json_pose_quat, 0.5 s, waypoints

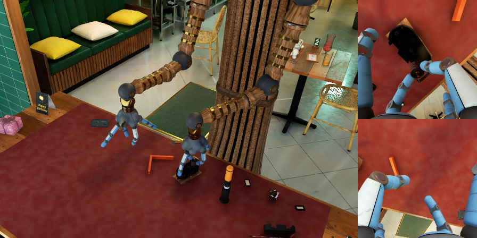R 615 -353 189, 0 1 -100, -44 -90 -1, 56, tips 0 -38 179, 146 0 157, 0 38 179, -146 0 157. L 490 -33 99, -13 0 -99, -18 -98 3, 26, tips 0 22 178, 116 0 177, 0 -23 178, -116 0 177. Base. Camera 1633 504 1267, -71 -40 -58, -51 86 4
{"right": {"position": [0.615, -0.353, 0.189], "rotation": [0.003, -0.974, 0.225, 0.002], "gripper": 0.056, "thumb": [0.000, -0.038, 0.179], "index": [0.146, 0.000, 0.157], "middle": [0.000, 0.038, 0.179], "ring": [-0.146, 0.000, 0.157]}, "left": {"position": [0.490, -0.033, 0.099], "rotation": [0.008, 0.994, -0.091, -0.064], "gripper": 0.026, "thumb": [0.000, 0.022, 0.178], "index": [0.116, 0.000, 0.177], "middle": [0.000, -0.023, 0.178], "ring": [-0.116, 0.000, 0.177]}, "base": [0.000, 0.000, 0.000]}

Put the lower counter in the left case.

{"right": {"index": [0.147, 0.000, 0.157], "ring": [-0.147, 0.000, 0.157]}, "left": {"position": [0.488, -0.034, 0.094], "rotation": [0.015, 0.993, -0.087, -0.073], "gripper": 0.011, "thumb": [0.000, 0.010, 0.172], "index": [0.116, 0.000, 0.176], "middle": [-0.001, -0.006, 0.169], "ring": [-0.116, 0.000, 0.176]}}
